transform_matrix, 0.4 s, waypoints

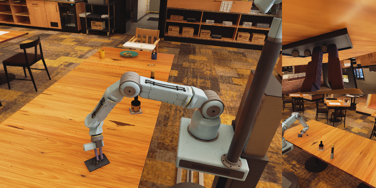R 577 189 19, -34 46 -82, -80 -59 0, 10. Base. Camera 219 942 881, 17 -85 -49, -97 -22 4
matrix: 0.488 -0.805 -0.338 0.577 -0.658 -0.594 0.463 0.189 -0.573 -0.004 -0.819 0.019; gripper: 0.010
base: 0.000 0.000 0.000

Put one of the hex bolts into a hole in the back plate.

matrix: 0.530 -0.775 -0.345 0.577 -0.648 -0.633 0.424 0.183 -0.547 -0.001 -0.837 0.038; gripper: 0.000
